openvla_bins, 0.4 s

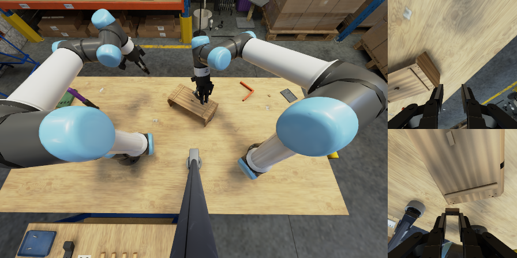R 59 -167 737, 12 70 70, 81 -48 34, 21. L -281 -349 751, 22 22 95, -56 -77 31, 30. Camera 839, 0 -38 -93

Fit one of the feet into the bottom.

130 159 132 130 132 60 0 96 143 131 107 101 139 90
